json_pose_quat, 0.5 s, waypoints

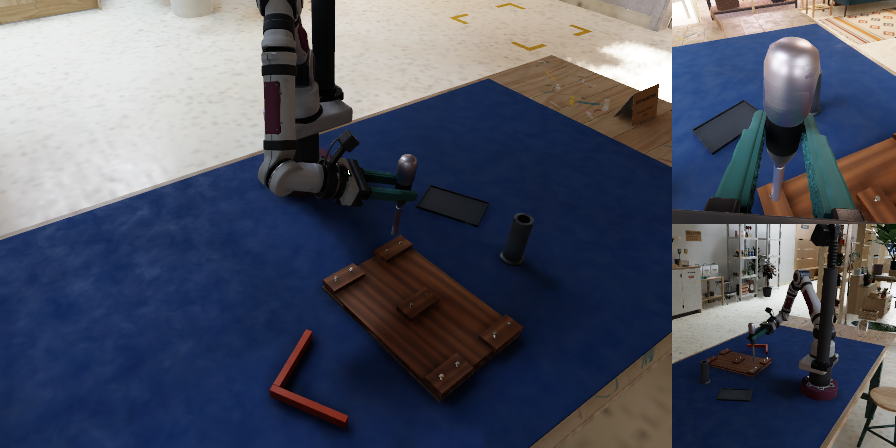R 377 11 193, 25 91 -33, 94 -31 -15, 29. Camera 923 -510 741, -63 42 -65, 55 83 1
{"arm": {"position": [0.377, 0.011, 0.193], "rotation": [0.387, -0.685, -0.440, -0.433], "gripper": 0.029}}

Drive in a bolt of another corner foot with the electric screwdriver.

{"arm": {"position": [0.361, 0.005, 0.184], "rotation": [0.343, -0.660, -0.478, -0.468], "gripper": 0.000}}
